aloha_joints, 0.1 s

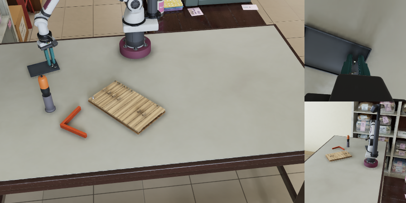R joints 80 51 90 -12 46 55, 75 -443 15, -1 1 -100, -55 83 1, 13. Camera 1654 -99 1130, -73 8 -67, 12 99 -1
[1.401, 0.885, 1.574, -0.213, 0.799, 0.951, 0.17]

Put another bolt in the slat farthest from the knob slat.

[1.401, 0.885, 1.574, -0.213, 0.799, 0.951, 0.26]
